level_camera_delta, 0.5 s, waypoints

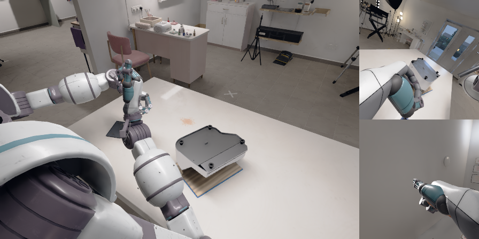R -238 301 649, -71 -62 33, 70 -59 40, 0, tips 84 118 98, 32 61 94, 7 60 89. L -194 621 805, 17 55 -82, -97 -5 -23, 0, tips 25 -50 133, 28 -65 135, 9 -55 84. Base. Camera 884, -1 63 78, 100 1 0

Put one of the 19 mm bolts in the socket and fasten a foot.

R493543521501490493500t499500500i500500496m500501497 L501466472501522508500t500497499i500503498m500500500 B500500500
